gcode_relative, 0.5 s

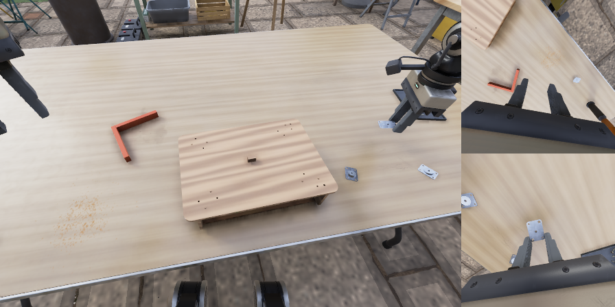R 503 -427 64, 1 0 -100, 98 -21 1, 27. L 330 290 243, 0 0 -100, -64 77 0, 40. Base. Head 0 52. Camera 115 0 433, 62 0 -79, 0 -100 0

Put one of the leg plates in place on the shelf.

T1 G91 G1 X-67.3 Y51.9 Z71.0 A-0.3 B0.2 C0.0 S0.0
